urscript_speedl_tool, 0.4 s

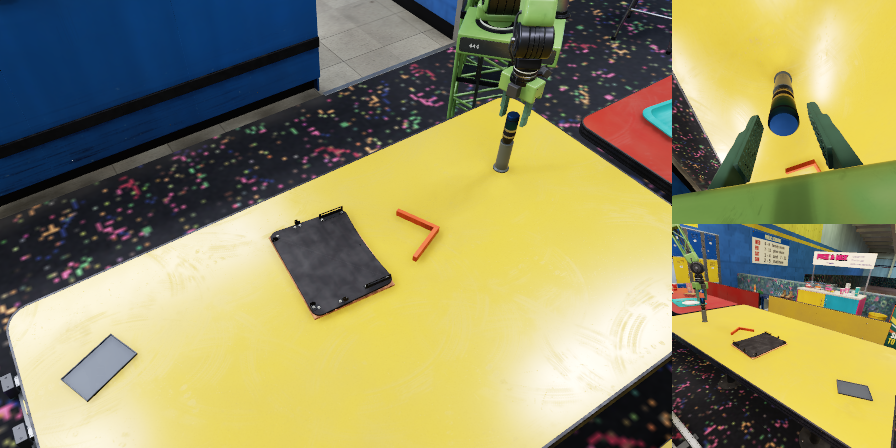R 473 1025 1339, -2 100 -2, 67 0 -74, 58. Base. Camera 1971, -2 73 68, 100 3 0

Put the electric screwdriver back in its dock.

speedl(in_tool([-0.002, 0.001, -0.064, 0.00, 0.00, 0.00]), a=5)
rq_move(112)
set_base([0.000, 0.000, 0.000])
